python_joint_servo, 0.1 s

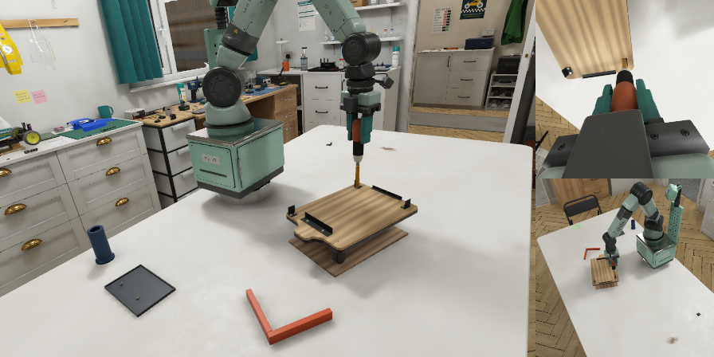R joints -34 26 -27 120 19 38 103, 395 52 238, 0 1 -100, -95 32 0, 34. Camera 717 -763 517, -57 71 -41, 80 59 -8
arm.servo_j([-0.594, 0.453, -0.474, 2.093, 0.335, 0.663, 1.789])
arm.gripper.move(0.034)

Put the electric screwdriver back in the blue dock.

arm.servo_j([-0.608, 0.430, -0.489, 2.085, 0.316, 0.692, 1.806])
arm.gripper.move(0.024)
